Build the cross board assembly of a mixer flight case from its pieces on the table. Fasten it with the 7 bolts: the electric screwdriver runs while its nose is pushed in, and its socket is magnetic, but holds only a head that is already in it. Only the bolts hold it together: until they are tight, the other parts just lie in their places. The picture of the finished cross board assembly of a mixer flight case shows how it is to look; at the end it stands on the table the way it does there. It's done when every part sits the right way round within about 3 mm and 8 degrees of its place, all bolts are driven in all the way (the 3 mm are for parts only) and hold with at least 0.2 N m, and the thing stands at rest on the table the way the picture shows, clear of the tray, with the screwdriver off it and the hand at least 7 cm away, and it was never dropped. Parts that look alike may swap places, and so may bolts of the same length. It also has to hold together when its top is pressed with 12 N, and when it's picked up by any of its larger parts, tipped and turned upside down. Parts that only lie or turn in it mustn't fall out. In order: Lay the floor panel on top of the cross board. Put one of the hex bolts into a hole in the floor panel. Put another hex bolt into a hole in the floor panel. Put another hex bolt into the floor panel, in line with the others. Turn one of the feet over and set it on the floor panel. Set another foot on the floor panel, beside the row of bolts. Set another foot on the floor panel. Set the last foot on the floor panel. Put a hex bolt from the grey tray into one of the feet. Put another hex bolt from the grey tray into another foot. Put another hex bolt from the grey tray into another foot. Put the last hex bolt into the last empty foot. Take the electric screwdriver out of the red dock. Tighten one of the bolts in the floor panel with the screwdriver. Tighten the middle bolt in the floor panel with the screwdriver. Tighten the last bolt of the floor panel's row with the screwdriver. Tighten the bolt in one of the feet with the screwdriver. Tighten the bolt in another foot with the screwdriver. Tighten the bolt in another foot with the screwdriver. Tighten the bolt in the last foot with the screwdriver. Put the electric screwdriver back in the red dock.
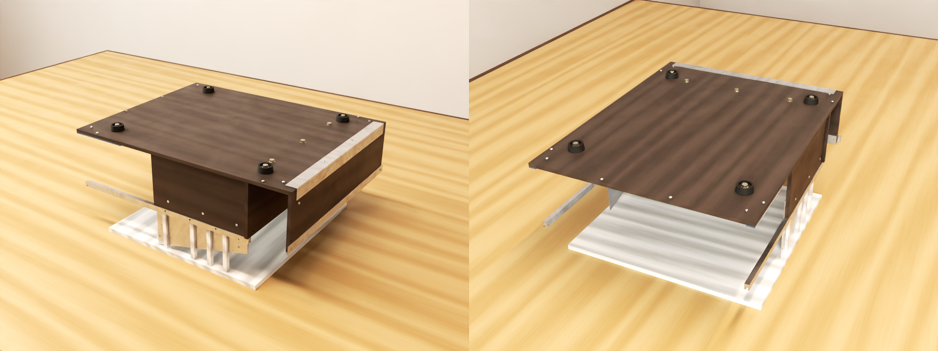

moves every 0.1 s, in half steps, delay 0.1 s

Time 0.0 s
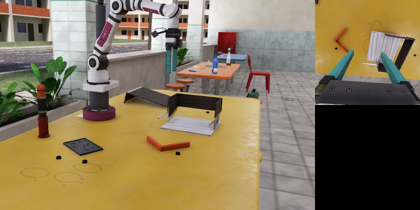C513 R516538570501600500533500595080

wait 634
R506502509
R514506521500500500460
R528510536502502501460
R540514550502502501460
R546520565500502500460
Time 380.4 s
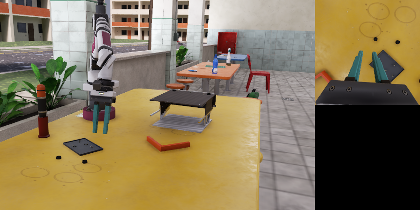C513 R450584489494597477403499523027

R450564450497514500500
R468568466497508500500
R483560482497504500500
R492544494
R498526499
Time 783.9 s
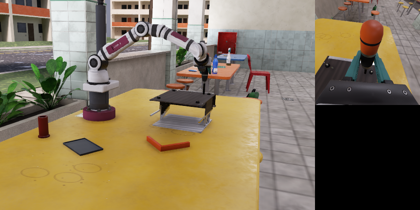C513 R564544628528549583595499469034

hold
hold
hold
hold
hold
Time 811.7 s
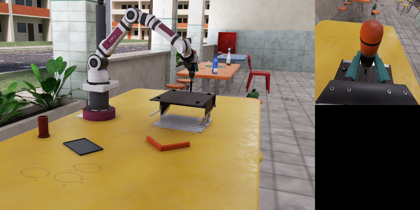C513 R548541635529550582594501466034

R500506500
R500506500
R500506500
hold
hold
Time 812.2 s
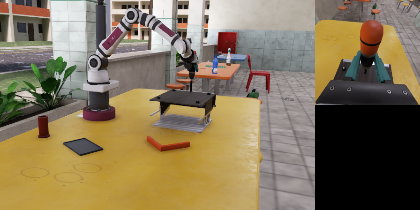C513 R548542635529551581594501466034

hold
hold
hold
hold
hold
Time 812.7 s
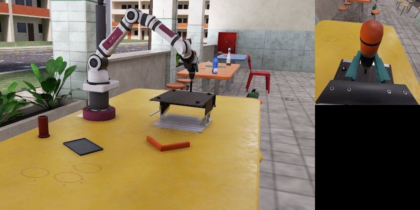C513 R548542635529550582594501466034

hold
hold
hold
hold
hold
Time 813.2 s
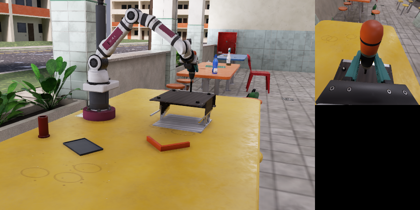C513 R548542635529550582594501466034

hold
hold
hold
hold
hold
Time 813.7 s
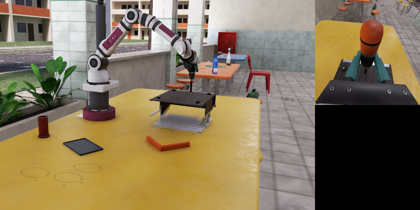C513 R548542635529550582594501466034

hold
hold
hold
hold
hold
hold
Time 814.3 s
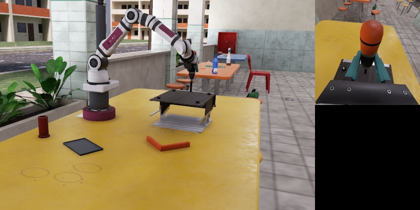C513 R548542635529550582594501466034

hold
R500504500
R500506500
hold
hold
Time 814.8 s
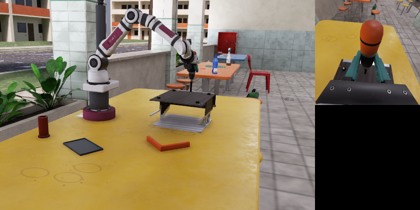C513 R548543635529550582594501466034

R501504498
hold
R500504500
hold
hold
